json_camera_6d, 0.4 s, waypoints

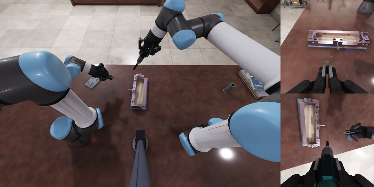R 25 -237 686, -40 37 84, -92 -23 -33, 29. L -231 -124 894, 80 30 52, -1 87 -49, 4. Camera 847, 0 -50 -87
{"right": {"position": [0.025, -0.237, 0.686], "rotation": [-0.074, 0.898, -0.433, -0.916, -0.233, -0.328], "gripper": 0.029}, "left": {"position": [-0.231, -0.124, 0.894], "rotation": [0.600, -0.386, -0.700, -0.010, 0.872, -0.489], "gripper": 0.004}}

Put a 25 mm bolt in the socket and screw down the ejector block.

{"right": {"position": [-0.108, -0.212, 0.748], "rotation": [-0.005, 0.865, -0.502, -0.877, -0.246, -0.413], "gripper": 0.019}, "left": {"position": [-0.231, -0.124, 0.894], "rotation": [0.599, -0.387, -0.701, -0.009, 0.872, -0.489], "gripper": 0.000}}
